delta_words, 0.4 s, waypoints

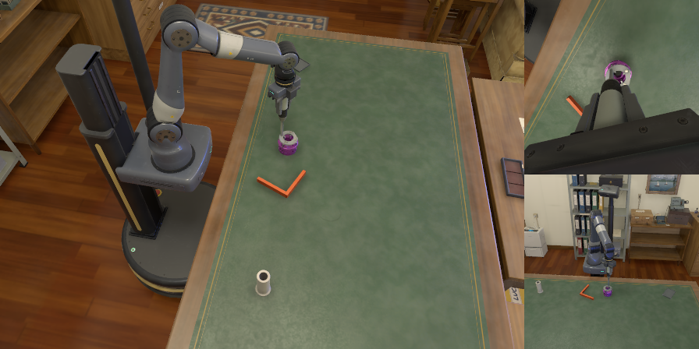R 80 996 1030, 1 100 0, 74 0 67, 32. Base. Camera 1205, 0 80 59, 100 0 0

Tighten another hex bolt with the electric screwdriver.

R down 5 tipaway 0 close 32 B500500500
